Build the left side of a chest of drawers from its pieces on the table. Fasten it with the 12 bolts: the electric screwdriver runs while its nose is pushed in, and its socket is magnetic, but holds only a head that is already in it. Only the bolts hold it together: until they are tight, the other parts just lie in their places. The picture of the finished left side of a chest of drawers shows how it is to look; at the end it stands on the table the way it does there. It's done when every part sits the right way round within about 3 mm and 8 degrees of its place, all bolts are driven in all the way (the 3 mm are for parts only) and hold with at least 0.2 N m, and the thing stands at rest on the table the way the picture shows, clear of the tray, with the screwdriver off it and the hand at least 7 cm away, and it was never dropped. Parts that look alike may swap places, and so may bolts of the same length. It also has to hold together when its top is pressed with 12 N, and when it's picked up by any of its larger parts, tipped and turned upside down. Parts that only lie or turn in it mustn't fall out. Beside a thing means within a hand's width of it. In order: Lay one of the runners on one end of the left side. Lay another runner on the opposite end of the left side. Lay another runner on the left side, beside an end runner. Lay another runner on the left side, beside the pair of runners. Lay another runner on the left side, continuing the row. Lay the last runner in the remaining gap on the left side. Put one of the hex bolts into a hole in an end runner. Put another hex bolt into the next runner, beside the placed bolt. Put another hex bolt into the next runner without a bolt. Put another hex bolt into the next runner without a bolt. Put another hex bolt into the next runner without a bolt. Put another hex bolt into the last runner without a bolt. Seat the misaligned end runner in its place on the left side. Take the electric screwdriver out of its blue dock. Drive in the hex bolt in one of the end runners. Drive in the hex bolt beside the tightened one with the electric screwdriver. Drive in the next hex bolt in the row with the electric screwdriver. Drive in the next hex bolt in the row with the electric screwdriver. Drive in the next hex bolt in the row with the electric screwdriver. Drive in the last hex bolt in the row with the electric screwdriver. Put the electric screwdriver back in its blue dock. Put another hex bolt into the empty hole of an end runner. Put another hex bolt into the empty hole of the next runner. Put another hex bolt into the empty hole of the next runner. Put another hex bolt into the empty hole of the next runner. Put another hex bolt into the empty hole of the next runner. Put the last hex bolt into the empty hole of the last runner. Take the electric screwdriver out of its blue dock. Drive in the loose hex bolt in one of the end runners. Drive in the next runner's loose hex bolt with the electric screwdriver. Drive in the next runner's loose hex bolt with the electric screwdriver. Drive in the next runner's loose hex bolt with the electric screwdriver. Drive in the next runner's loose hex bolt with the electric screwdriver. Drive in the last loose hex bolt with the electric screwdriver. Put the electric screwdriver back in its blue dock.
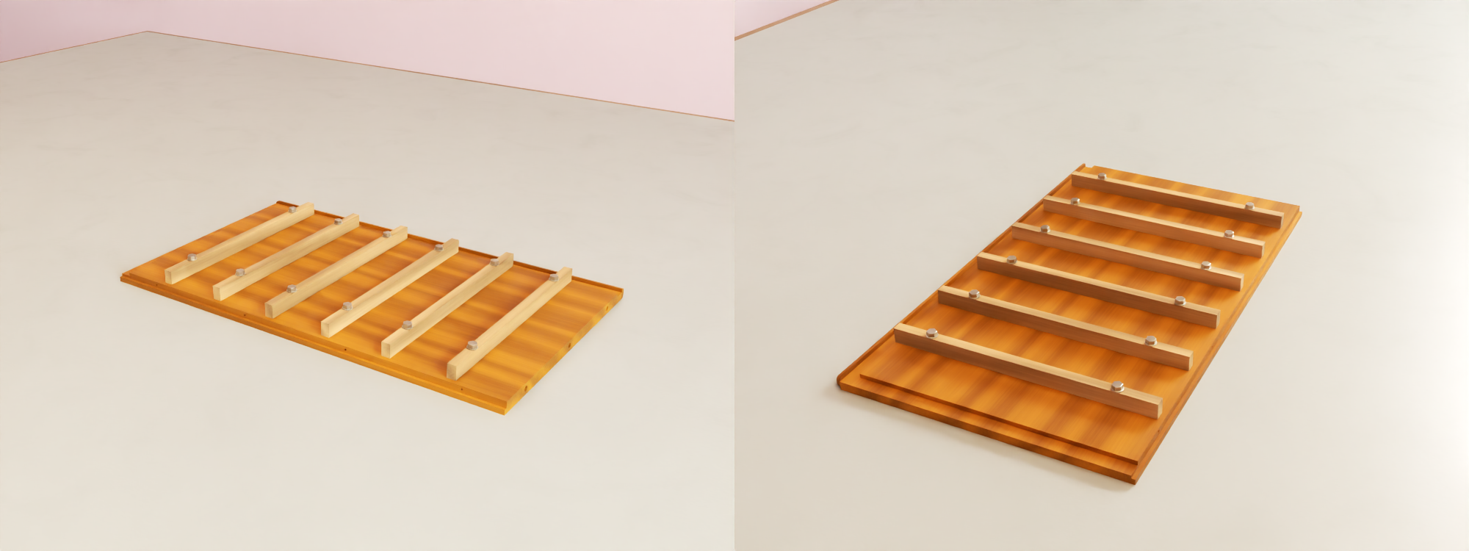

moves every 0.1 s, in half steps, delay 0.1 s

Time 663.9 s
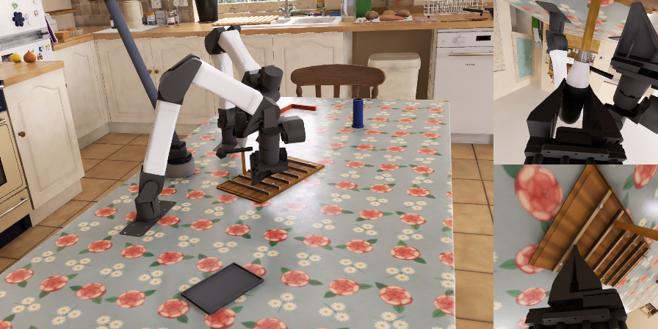C523 R491655579495593537488463592000 L483619595442515420581497441036

L500444494486504491500
L499466498494502496500
L499470498495502498500
hold
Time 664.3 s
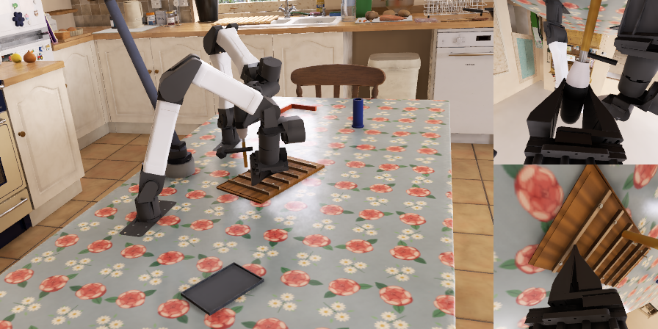C523 R491655579495593537488463592000 L483615595442515420581496441036

hold
hold
hold
hold
hold
